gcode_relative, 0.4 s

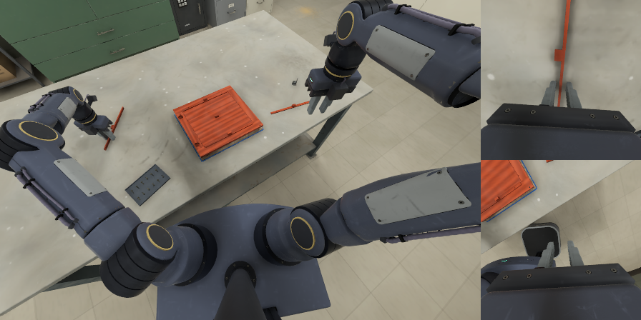R 372 -290 282, 1 1 -100, 0 -100 -1, 27. L 582 494 12, -1 0 -100, -20 -98 1, 20. Base. Camera 35 -9 689, 45 -7 -89, -16 -99 0

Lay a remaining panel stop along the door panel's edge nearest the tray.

T2 G91 G1 X-0.4 Y-0.3 Z-0.3 A-0.2 B-0.3 C0.0 S0.0
